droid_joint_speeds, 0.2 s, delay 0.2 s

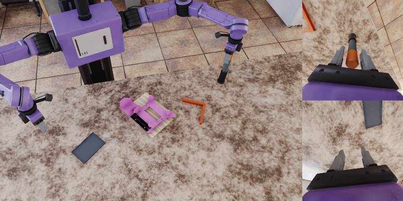R joints 134 69 57 104 67 118 -120, 471 -358 983, 0 0 -100, 93 37 0, 50. L joints 134 77 50 63 56 120 154, 456 648 956, 1 1 -100, -52 85 1, 50. Torso joints 656. Base. Camera 1162 -136 1932, -52 24 -82, 41 91 0

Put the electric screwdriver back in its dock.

[0.00, 0.00, 0.00, 0.00, 0.00, 0.00, 0.00, 0.47, 0.16, -0.23, -0.08, -0.26, -0.09, 0.29, -0.29, 0.47, 0.000, 0.000, 0.000, 0.00]
